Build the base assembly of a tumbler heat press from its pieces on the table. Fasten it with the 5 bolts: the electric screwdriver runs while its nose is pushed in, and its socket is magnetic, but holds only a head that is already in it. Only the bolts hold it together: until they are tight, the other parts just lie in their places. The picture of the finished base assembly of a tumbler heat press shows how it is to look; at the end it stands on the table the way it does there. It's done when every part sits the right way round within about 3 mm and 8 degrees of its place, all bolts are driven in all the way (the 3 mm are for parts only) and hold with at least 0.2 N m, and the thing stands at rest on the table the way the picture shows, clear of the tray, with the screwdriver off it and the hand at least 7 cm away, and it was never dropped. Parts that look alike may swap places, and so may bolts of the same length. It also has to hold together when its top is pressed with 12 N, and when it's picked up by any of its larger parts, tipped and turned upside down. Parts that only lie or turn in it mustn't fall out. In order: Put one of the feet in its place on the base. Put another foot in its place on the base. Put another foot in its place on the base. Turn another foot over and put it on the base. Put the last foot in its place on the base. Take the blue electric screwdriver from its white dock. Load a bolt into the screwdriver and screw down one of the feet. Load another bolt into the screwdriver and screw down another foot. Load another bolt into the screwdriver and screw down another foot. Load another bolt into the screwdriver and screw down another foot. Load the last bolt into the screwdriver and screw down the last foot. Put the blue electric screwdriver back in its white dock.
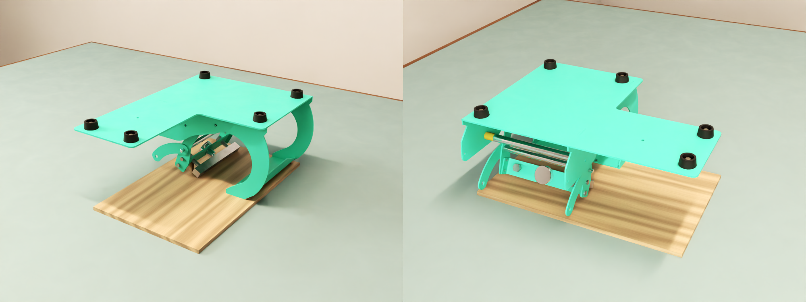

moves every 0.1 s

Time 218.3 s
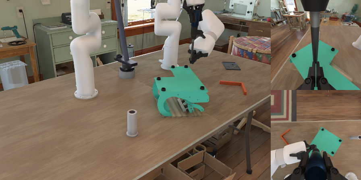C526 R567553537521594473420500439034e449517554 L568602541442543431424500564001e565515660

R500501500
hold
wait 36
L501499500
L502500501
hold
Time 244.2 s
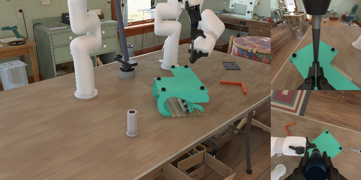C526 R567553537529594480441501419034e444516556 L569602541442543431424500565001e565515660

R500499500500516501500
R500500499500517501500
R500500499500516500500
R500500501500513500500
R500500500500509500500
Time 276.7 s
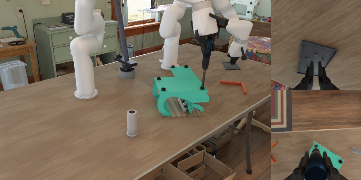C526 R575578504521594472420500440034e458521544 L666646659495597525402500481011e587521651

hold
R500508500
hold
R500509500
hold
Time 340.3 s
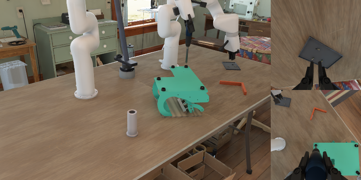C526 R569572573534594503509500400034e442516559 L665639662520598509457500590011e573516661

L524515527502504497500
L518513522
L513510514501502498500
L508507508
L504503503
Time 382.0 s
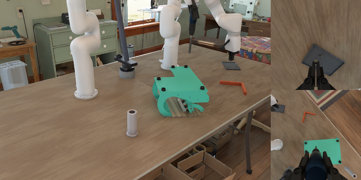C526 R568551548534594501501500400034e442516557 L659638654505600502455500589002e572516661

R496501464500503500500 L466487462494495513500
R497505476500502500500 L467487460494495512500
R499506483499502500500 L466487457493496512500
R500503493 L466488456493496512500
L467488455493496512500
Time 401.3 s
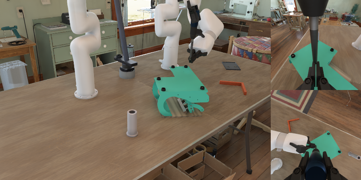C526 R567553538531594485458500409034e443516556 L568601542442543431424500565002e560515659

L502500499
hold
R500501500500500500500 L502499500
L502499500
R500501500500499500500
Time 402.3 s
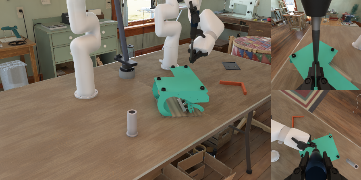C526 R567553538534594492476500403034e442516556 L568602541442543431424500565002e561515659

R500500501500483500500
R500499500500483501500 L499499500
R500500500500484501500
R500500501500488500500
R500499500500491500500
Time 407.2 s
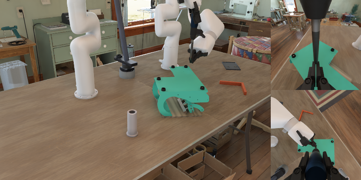C526 R567554538534594503508500400034e443516555 L568602541442543431424500565001e561515658

L500502501
hold
hold
hold
hold
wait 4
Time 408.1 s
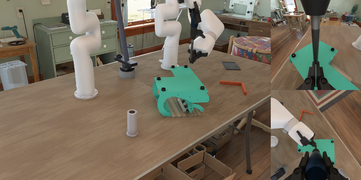C526 R567553538535594503508500400034e442516555 L568602542442543431424500565001e561515658

hold
hold
hold
hold
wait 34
L500500499
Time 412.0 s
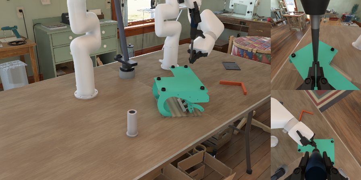C526 R567554539534594503508500400034e443516555 L568602541442543431424500565001e561515658

L500499499
L500499500
L500498501
L500499500
L499499499
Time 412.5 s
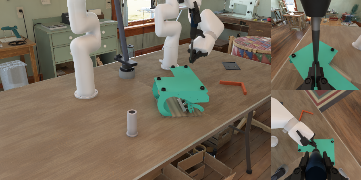C526 R567553539534594503508500400034e443516555 L568602541442543431424500564001e561515659

hold
R500499501500503500500 L499499500
R500499501500506500500
R500499500500511499500 L500499501
R500499499500515499500
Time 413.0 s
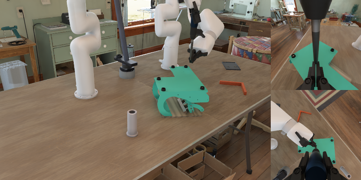C526 R567554539534594500499500400034e442516555 L568601541442543431424500565001e560515659

R500499499500516500500
R500499499500517500500
R500499500500517499500
R500499500500516499500
R500499500500516500500
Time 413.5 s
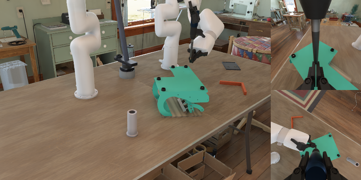C526 R567553538533594489469500405034e442516556 L568601541442543431424500565002e560515659

R500499499500517500500
R500500499500514500500
R500500499500510500500
R500500499500506500500
hold
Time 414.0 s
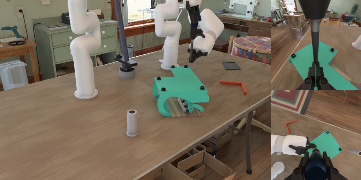C526 R567553538529594483448500414034e444516555 L568601541442543431424500565001e560515659

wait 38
L500499500
L501498501
hold
hold
hold
hold
R500500500499497500500
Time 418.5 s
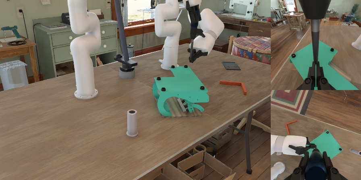C526 R567553538529594483448501414034e444516556 L568601542442543431424500565001e560515659

R500500500499493500500 L499499500
R500500500500488500500
R500500500500485500500
R500500501499484499500
R500500502499484499500
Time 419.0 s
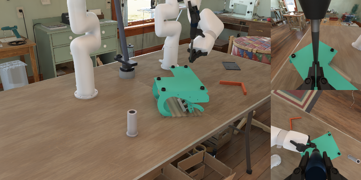C526 R567553538533594489468500405034e442516556 L568601542442543431424500564001e560515659

R500500501500484500500
R500501500500484500500
R500500501500483500500
R500500501500483500500
R500500501500484500500
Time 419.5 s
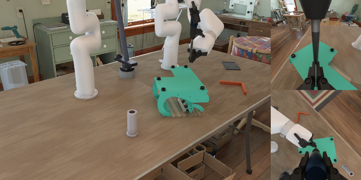C526 R567553539534594499498500400034e442516556 L568601542442543431424500565001e560515659

R500500500500484500500
R501501500500488500500
R501501500500491500500
hold
hold
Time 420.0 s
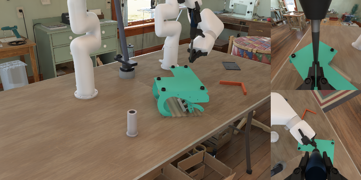C526 R567553539534594507518500402034e443516555 L568601542442543431424500564002e560515659

hold
hold
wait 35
L500500500500500500514
L500500500500500500505
hold
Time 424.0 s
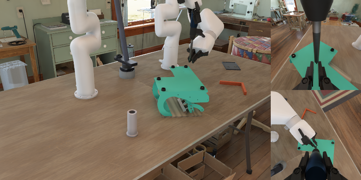C526 R567554539533594507518500402034e443516555 L568601541442543431424500564011e560515659

hold
R500497501
hold
hold
hold
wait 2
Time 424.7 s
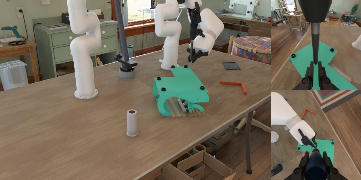C526 R567554539534594506518500402034e443516555 L568601542442543431424500565011e560515659

hold
hold
hold
hold
hold
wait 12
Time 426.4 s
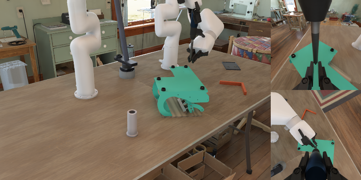C526 R567554539534594506518500402034e443516555 L568601542442543431424500565011e560515659

hold
hold
hold
hold
hold
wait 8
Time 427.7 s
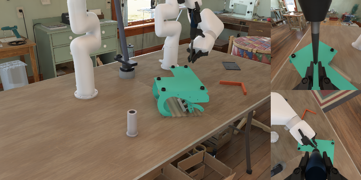C526 R567554539534594506518500402034e443516555 L568601542442543431424500565011e560515659

hold
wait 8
L501500501
L503500503
L505499506
L508499509501498499500
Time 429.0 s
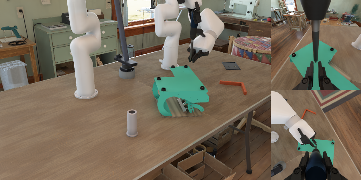C526 R567554539534594506518500402034e443516555 L569601543442543431424500564011e560515660

R499498501 L511499512502496498500
R497495504 L514500515504492497500
R495493510 L515499517506489496500
R491495519 L515499517507486495500
R487501528500499500500 L515499516508485495500
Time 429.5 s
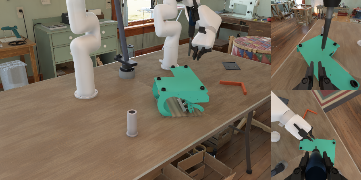C526 R565552543534594506518500402034e440516556 L576601551456552427414500551011e554516672

R484507535 L514500516509484496500
R482514539 L515500517509483496500
R481521538 L515500517509484496500
R481526536 L516499517509483497500
R483527532 L516499517509483497500
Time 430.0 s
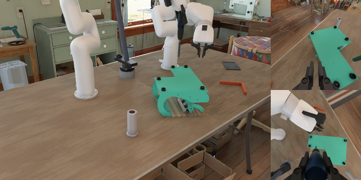C526 R555561562534594507519500402034e428516563 L584600560482566427403499523011e545520684

R487526527500500500500 L516500517509483498500
R492521516 L515499516509484499500
R495517510 L515499517509483499500
R498509504 L515499518509483500500e466513500
R500503501 L515500518509483501500
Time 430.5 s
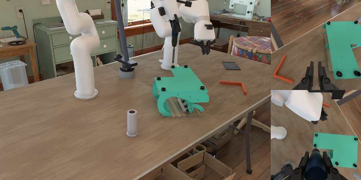C526 R551572571534594506519500402034e423516566 L593600570505578437400500492011e530526688

L515499518509484501500
L515499519509483501500
L515498518508483502500
L514499518508483503500
L514499519508484503500
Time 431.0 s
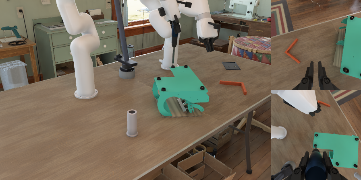C526 R551572571534594507519500402034e423516566 L600600580519587454408500461011e516532683

L514499518507484503500
L515500519507483504500
L516500520506482504500e489503479
L516500519506483505500
L515500518506483505500
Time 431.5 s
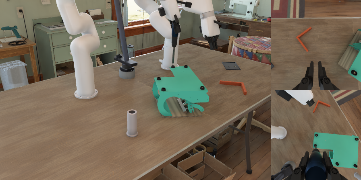C526 R551572571534594507519500402034e423516566 L608600590524593471425499434011e510535673

L515501519506483505500
L514501519505483505500
L515501519504482506500
L516501518504482506500
L515502518504483506500e506494478
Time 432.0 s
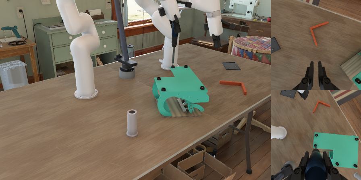C526 R551572571534594507519500402034e423516566 L616600600521597487450499413011e512532663

L514502518504483505500
L515503519503482506500
L515503518502483506500
L515503519502483506500
L515502518502483505500
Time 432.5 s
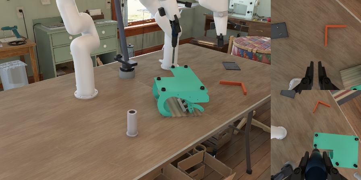C526 R551572571534594507519500402034e423516566 L624601610513599497480499402011e518528653

L515504519501481506500
L514504518500482505500
L514504520500482505500
L513503519500483505500e517494489
L513504519500482505500
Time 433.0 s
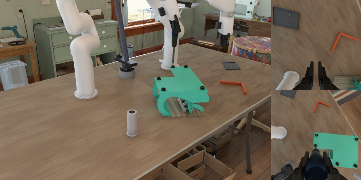C526 R551572571534594507519500402034e423516566 L632603621503600500514499401011e528524647

L514505518499482505500
L514506519499482505500
L515507520499482504500
L514506518499482503500
L513507517498482504500
